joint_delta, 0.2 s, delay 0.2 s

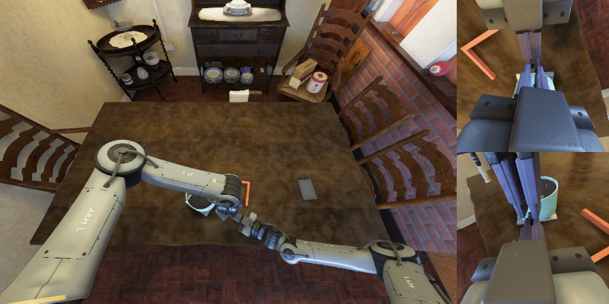R joints 26 44 -102 102 31 5 33, 311 -7 102, 49 83 -27, 86 -51 0, 4. L joints 80 6 -115 105 -67 -16 52, 316 2 137, 0 1 -100, -70 72 0, 11. Torso joints 765. Base. Head 0 62. Camera 224 0 879, 47 0 -88, 0 -100 0

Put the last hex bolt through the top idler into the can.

R500500500500500500500496 L492502494493511493487500
